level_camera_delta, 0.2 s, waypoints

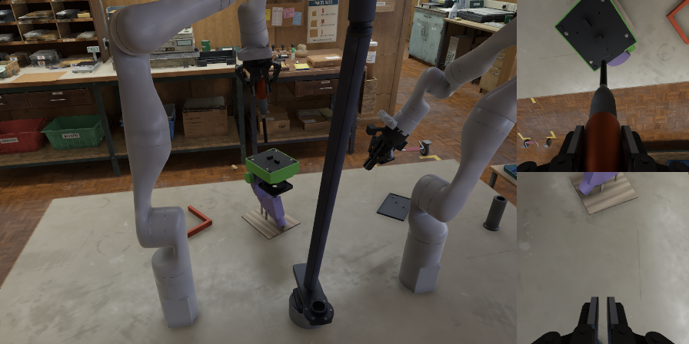R 354 602 1093, -52 85 2, -16 -12 98, 8. L -3 337 1095, 8 94 32, -100 7 3, 34. Camera 813, -2 50 87, 100 3 0

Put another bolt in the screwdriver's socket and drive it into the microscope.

R542530519504490484501 L497510500501500507466
